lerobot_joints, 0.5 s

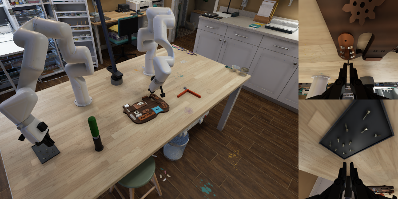R joints -28 10 -28 135 40 47 40, 344 -642 72, 29 25 -92, -79 61 -8, 8. L joints 26 15 6 128 11 63 19, 341 103 58, -47 5 -88, -10 -99 0, 6. Camera 1099 -630 826, -57 53 -63, 66 75 2
{"right_j1.pos": -28.4, "right_j2.pos": 10.5, "right_j3.pos": -28.5, "right_j4.pos": 134.6, "right_j5.pos": 39.6, "right_j6.pos": 46.6, "right_j7.pos": 39.9, "right_grip.pos": 9, "left_j1.pos": 26.1, "left_j2.pos": 15.3, "left_j3.pos": 6.2, "left_j4.pos": 127.8, "left_j5.pos": 11.5, "left_j6.pos": 63.0, "left_j7.pos": 18.9, "left_grip.pos": 7}

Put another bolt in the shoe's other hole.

{"right_j1.pos": -29.0, "right_j2.pos": 17.2, "right_j3.pos": -28.9, "right_j4.pos": 129.2, "right_j5.pos": 42.5, "right_j6.pos": 47.6, "right_j7.pos": 49.7, "right_grip.pos": 10, "left_j1.pos": 26.1, "left_j2.pos": 15.3, "left_j3.pos": 6.2, "left_j4.pos": 127.8, "left_j5.pos": 11.5, "left_j6.pos": 63.0, "left_j7.pos": 18.9, "left_grip.pos": 0}
